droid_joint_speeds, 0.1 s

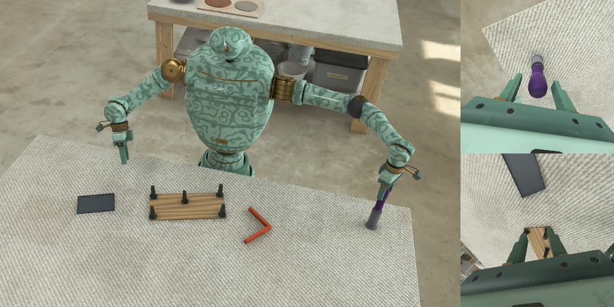R joints 38 47 -5 118 115 -135 -23, 492 -323 179, 33 23 -92, -90 -21 -37, 40. L joints 127 82 -116 58 -123 111 -3, 410 696 194, 1 1 -100, 85 -53 0, 60. Torso joints 256. Base. Camera 1814 296 1441, -76 -11 -65, -21 98 7

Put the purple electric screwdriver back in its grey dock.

[0.00, 0.00, 0.00, 0.00, 0.00, 0.00, 0.00, 0.64, 0.40, -0.12, 0.04, -0.16, -0.51, 0.64, -0.42, 0.45, 0.000, 0.000, 0.000, 0.00]
